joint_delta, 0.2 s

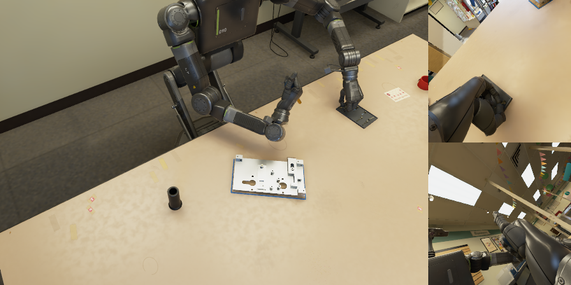R joints 36 -1 -30 61 146 -94 -11, 373 41 257, -87 28 41, 48 67 56, 0, tips 68 94 79, 21 44 82, 5 38 78, -11 33 73, -28 43 76. L joints 32 61 -44 98 57 -49 12, 479 341 0, -5 2 -100, -95 31 5, 0, tips 17 -38 106, 19 -52 108, 7 -44 68, -10 -41 61, -21 -40 55. Torso joints 273. Base. Camera 1072 -720 1057, -54 35 -77, 54 84 0

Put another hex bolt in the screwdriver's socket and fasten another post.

R501500500501500499499500t497501501i500499494m500501494r500500494l500500498 L504503501506501494503500t500499499i500501499m500500500r500500501l500500501 B500500500
